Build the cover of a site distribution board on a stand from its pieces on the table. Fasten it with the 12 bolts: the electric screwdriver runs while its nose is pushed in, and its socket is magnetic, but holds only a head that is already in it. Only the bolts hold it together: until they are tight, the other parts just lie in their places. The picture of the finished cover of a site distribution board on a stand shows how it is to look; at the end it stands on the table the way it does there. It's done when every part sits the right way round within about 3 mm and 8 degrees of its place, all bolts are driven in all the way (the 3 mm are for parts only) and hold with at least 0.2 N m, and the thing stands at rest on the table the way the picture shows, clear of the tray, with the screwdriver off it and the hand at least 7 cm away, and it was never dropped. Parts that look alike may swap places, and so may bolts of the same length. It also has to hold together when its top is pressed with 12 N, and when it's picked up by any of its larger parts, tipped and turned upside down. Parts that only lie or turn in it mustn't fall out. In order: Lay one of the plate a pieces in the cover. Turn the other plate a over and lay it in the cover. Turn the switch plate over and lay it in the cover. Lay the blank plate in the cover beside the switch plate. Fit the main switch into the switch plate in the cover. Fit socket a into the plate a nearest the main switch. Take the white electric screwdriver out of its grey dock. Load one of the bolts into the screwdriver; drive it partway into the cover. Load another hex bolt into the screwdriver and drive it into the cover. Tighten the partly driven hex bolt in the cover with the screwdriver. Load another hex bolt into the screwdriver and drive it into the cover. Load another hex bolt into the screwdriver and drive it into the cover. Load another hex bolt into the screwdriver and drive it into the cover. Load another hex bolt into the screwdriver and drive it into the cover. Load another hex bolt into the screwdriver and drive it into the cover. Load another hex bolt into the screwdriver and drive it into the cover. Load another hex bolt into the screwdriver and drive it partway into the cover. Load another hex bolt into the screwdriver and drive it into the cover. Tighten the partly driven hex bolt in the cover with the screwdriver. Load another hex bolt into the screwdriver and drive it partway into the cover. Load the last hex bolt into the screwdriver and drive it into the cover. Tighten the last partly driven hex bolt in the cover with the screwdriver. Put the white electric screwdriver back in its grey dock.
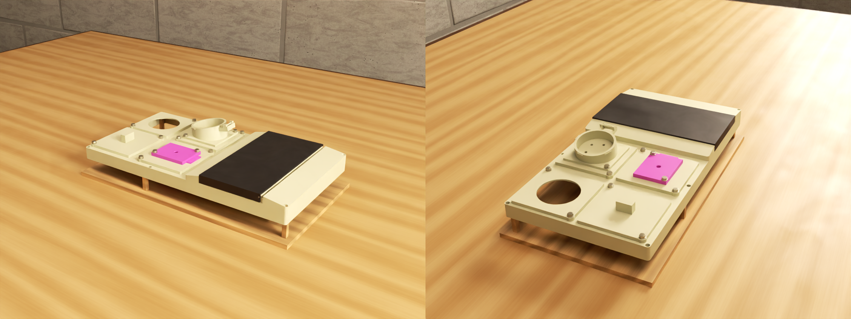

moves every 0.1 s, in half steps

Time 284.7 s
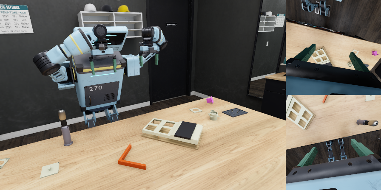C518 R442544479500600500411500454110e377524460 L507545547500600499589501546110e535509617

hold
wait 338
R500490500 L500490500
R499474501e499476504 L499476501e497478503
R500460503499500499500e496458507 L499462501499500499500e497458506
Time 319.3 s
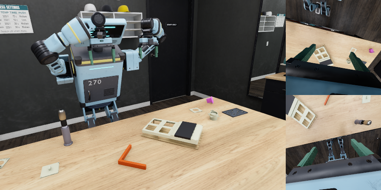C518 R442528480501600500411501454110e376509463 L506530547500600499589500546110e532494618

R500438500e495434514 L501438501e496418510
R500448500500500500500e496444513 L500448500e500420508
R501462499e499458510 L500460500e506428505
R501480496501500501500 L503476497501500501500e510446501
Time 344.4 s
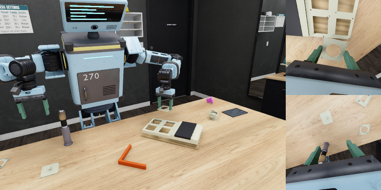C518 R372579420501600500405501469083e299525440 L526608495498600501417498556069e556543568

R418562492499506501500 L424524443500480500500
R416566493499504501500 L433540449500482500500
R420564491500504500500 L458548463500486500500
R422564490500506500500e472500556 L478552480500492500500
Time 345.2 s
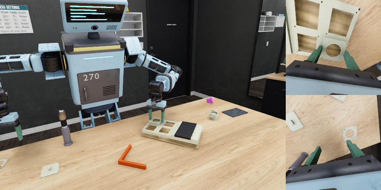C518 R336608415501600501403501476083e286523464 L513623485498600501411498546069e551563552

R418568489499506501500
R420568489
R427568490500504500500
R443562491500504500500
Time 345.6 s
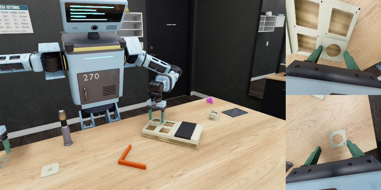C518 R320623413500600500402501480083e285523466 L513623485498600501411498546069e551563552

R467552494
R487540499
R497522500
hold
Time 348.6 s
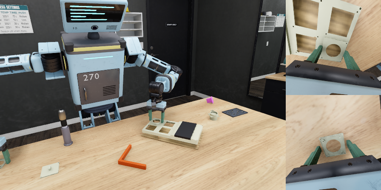C518 R317635413500600500402500480083e288526459 L513624485498600501411498546069e551563552

hold
hold
R500504500500500500473
hold
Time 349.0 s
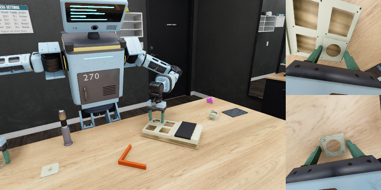C518 R317635413500600500402500480076e288526459 L513624485498600500411498546069e551563552

hold
hold
hold
hold
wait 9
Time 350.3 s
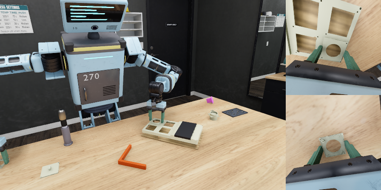C518 R317635413500600500402500480070e288526459 L513624485498600500411498546069e551563552

hold
hold
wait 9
L500500500
L500498500
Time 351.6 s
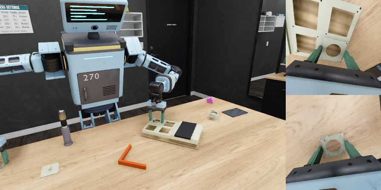C518 R317635413500600500402500480070e288526459 L513624485498600501411498546069e551563552

L500498500
L500498500
L501502501
L501506501
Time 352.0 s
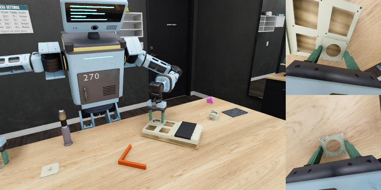C518 R317635413500600500402500480070e288526459 L513624485498600501411498546069e551563552

hold
hold
hold
hold
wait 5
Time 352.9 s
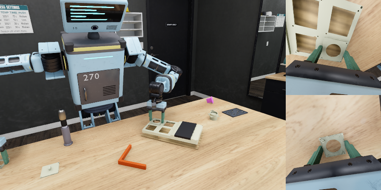C518 R317635412500600500402500480070e288526459 L513625485498600501411498546069e551563552

hold
hold
hold
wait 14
L499502501500500500514
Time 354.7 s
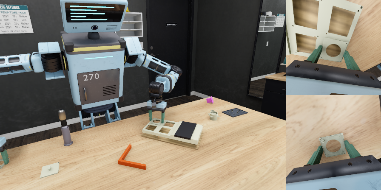C518 R317635412500600500402500480070e288526459 L513625485498600501411498546069e551563552

L499502501500500500504
L500500500
R500488503 L500486494
R503468506 L497466492499502504500
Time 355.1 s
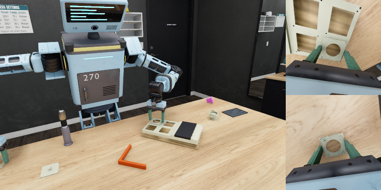C518 R317634413500600500402500480070e288526459 L513623485498600501411498546073e551563552

R521450506501502493500e487492534 L491454478493506513500
R548444510502504486500 L485456467489508520500e504480496
R574450512503504479500e494498519 L480462460487512526500
R592460512506504473500 L479468458485514527500
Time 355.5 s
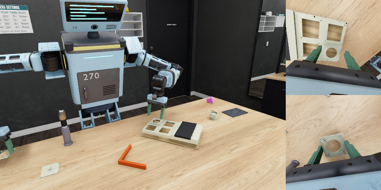C518 R329623415512599502402512483070e285524465 L510614478482598493416488553073e553559551

R603472519509504470500 L473480461487514529500
R605468513506504470500 L477470457484512529511
R602472513506504470500 L477474460484512529500
R601474512507506469500 L479474458484514529500
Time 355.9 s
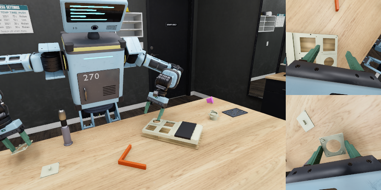C518 R351616418533594506407534487070e286525463 L504608469461591485425478562084e553560550

R602472511507506469500 L479474458484514529500
R602470511506504470500 L480476460484512529500
R604468512506504470500 L480476462484512529500
R604470512506506470500 L479476464484514529500
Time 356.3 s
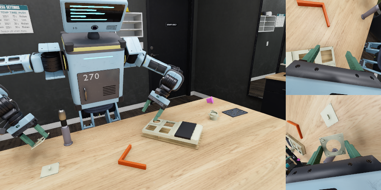C518 R374610420554584508416554493070e289526457 L500602461441578480437471572084e551563547

R605470510506506470500 L478474465484514529500
R601468509506504470500 L478474465484512529500
R601466509506504470500 L479474464485512527500
R602466508506506470500e534508449 L477474463485514527500
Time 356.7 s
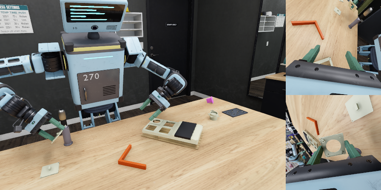C518 R396603423571570510430571499070e294529448 L495596453424562479452468582084e548568542

R601466506506506470500 L480472460484514529500
R596464505505504472500 L480472460484512529500
R595470509506504470500 L480476462487512529500
R599468511505506469500 L483468462485514527500
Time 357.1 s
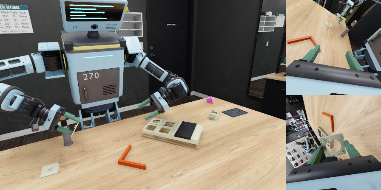C518 R417595424585552510447585504070e302532437 L491590444411542481467469589084e542572533

R600468513506506470500 L483470462484514529500
R600466513506504470500 L484472461484512529500
R599464511506504470500 L484472461484512529500
R598462509506506470500 L484470461485514527500
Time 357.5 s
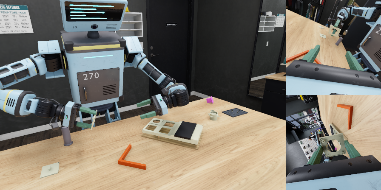C518 R439588427594532509467594510070e313542429 L488584436403520487483475595084e536576521

R595464509506506470500 L480470462485514527500
R594468508506506470500 L475472466487512526500
R589470507506506470500 L462480473489508520500
R587470507505506472500 L453488480492506514500
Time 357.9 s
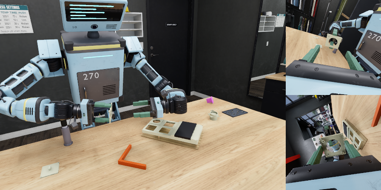C518 R459581428599511506489598516070e326560427 L481579429400502494494481598084e527577510

R570476507503504479500 L452494490
R551484507504504484500 L459496497
R527492503501502490500 L475498501500500500500
R510498501
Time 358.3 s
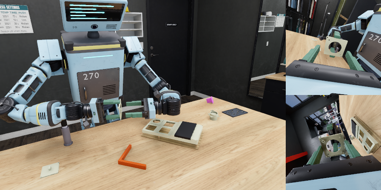C518 R468578429600500504499598518070e336573430 L474578429400500495496482598084e524579508

hold
R500500500
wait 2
L499500501
hold
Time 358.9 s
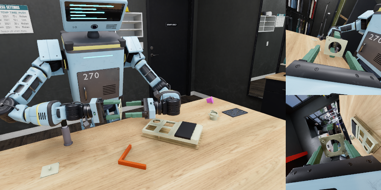C518 R468578429600500504499598517070e336573430 L474578429400500495495482598084e524579508

hold
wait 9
L490498505
L479498508
L475498507
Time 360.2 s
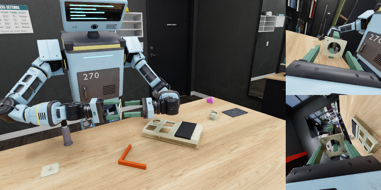C518 R468578429600500504499598517070e336573430 L472578430400500495495482598084e523580509

L476498502
L482500502500502500500
L489502500
hold
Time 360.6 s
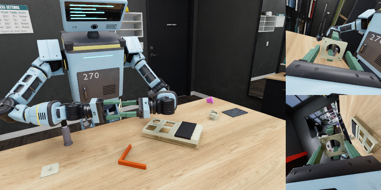C518 R468578429600500504499598517070e336573430 L468578430400500496496482598084e522581509

hold
L500500500
L499500499500500500475
hold
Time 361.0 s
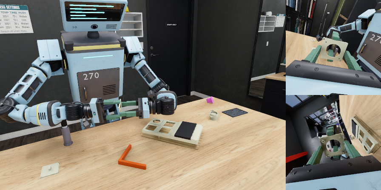C518 R468578429600500504499598517070e336573430 L468578430400500496496482598073e522581509

hold
hold
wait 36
R500500500500500500514
hold
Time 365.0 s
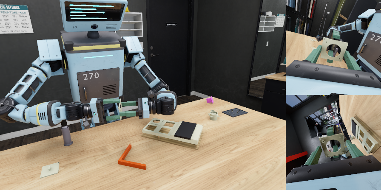C518 R468578429600500504499598517084e336573430 L468578430400500496496482598073e522581509

hold
hold
R496500499 L504500501
R477500495503500500500 L524500503500500497500
R456500492507500501500 L543504507500500494500
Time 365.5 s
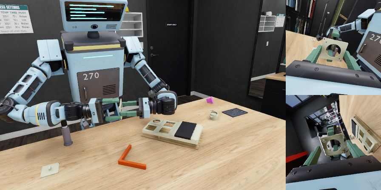C518 R466578429600500504499598518084e335573431 L469578430400501496496482598073e523581509

R443500488518500501500e448512539 L557514518495504485500
R440498482530500500500 L559524530491510475500
R445500479534500502500 L556528536489512468500
R457496479537500502500 L548528539489512468500
